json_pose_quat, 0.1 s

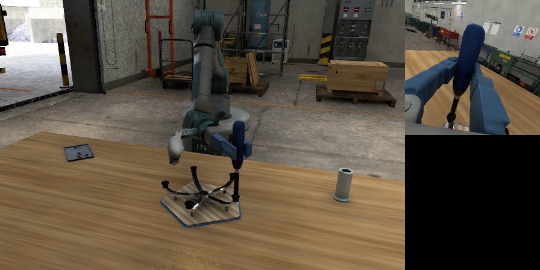R 777 261 959, 77 64 -1, 64 -77 -1, 28. Base. Camera 1503 407 1265, -90 -28 -34, -31 95 1
{"arm": {"position": [0.777, 0.261, 0.959], "rotation": [0.243, -0.667, -0.240, -0.662], "gripper": 0.028}, "base": [0.000, 0.000, 0.000]}

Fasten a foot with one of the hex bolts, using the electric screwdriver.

{"arm": {"position": [0.777, 0.261, 0.951], "rotation": [0.243, -0.668, -0.240, -0.661], "gripper": 0.000}}
